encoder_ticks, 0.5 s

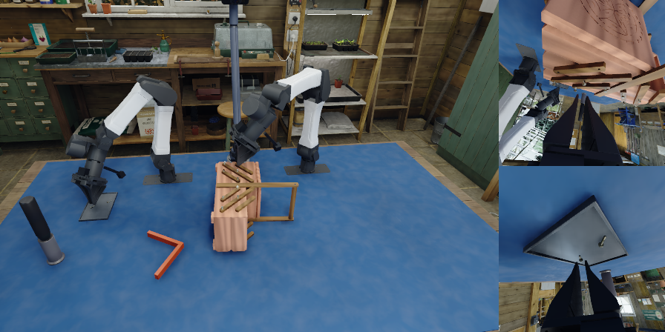R joints -71 -12 143 16 64 -35, 205 -551 25, 58 -30 -76, 47 88 1, 12. L joints 51 1 92 49 69 -24, 272 -28 200, 8 -67 -74, 99 14 -2, 13. Camera 1113 -134 744, -82 14 -55, 15 99 2
1245,1915,3679,2234,2772,1652,12,2624,2064,3094,2607,2834,1781,13

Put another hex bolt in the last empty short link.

1246,1913,3683,2222,2777,1658,12,2624,2063,3094,2607,2834,1781,13
